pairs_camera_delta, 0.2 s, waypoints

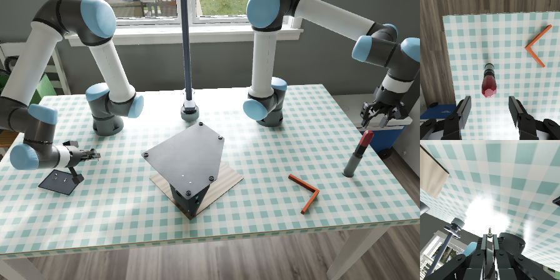R -449 62 1027, 30 4 95, -92 28 28, 8. L 596 -63 965, -1 73 68, -100 3 -5, 60. Camera 1638, 1 -74 -67

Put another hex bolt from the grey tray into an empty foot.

R: position x=+27 y=-6 z=-8 rotation rx=+7.7 ry=+5.5 rz=+3.7 grip=-1 | L: rotation rx=-0.1 ry=+0.0 rz=+0.0
